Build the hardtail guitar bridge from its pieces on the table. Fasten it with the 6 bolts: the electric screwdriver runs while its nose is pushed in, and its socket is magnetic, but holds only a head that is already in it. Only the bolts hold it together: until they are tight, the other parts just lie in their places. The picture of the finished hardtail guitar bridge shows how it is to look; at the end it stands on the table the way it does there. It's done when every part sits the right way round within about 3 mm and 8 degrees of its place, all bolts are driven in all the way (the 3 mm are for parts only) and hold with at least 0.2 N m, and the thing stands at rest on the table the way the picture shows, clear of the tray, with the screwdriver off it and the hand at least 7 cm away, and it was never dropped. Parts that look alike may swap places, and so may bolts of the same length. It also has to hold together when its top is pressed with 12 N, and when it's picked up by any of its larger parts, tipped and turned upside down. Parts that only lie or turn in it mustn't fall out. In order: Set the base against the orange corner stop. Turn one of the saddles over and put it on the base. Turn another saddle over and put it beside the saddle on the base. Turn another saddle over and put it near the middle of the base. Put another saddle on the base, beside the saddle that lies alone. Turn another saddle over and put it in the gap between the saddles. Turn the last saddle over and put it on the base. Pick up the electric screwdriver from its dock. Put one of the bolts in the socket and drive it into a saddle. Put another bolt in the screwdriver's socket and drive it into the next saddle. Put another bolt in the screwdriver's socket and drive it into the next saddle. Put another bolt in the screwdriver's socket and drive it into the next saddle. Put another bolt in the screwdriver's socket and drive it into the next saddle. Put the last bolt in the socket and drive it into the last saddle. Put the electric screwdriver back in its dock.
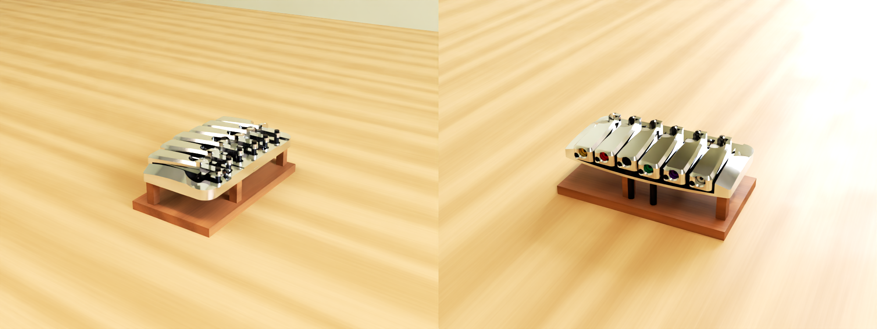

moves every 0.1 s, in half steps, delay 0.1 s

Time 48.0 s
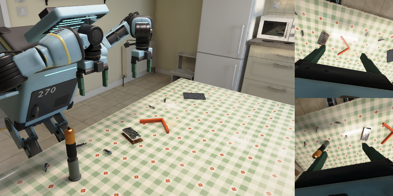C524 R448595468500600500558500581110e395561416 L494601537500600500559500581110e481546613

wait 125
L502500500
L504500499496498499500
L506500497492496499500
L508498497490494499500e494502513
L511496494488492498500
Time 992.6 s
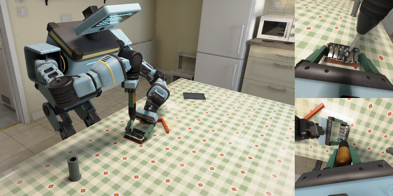C524 R484623495500600500490500401034e424591453 L488662494454551427416501554104e520634611

hold
R498510500498500500500
R496510503498500498500
R494508503497500496500
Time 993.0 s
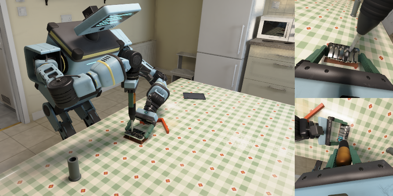C524 R484623496502600499490499401034e423591453 L488662494454551427416501554104e520634611

R494508503497500496500
R494510503497500496500
R496510503497500496500
R496510503497500496500
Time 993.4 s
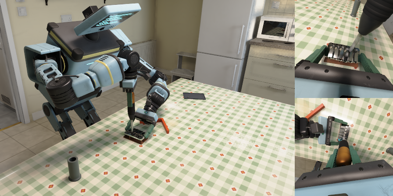C524 R483624496505600498490498401034e422591452 L488662494454551427416501554104e520634611

R496510503497500496500
R494510503497500496500
R494508501497500496500
R496510501497500496500
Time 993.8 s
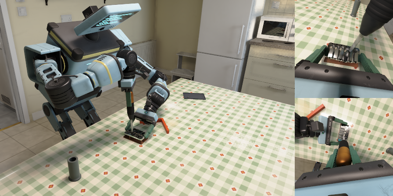C524 R481624497508600496490497401034e421591452 L488662494454551427416501554104e520634611

R496510503497500496500
R496510503495500497500
R496510503
R498508500498500498500
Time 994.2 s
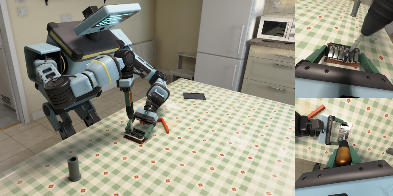C524 R481624498510599494490495401034e421591451 L488662494454551427416501554104e520634611

hold
hold
hold
R500510498
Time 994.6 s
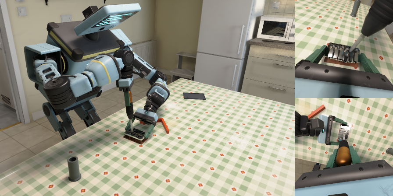C524 R481624498510599494490495401034e420591451 L488662494454551427416501554104e520634611

hold
hold
R502508498
R502508498
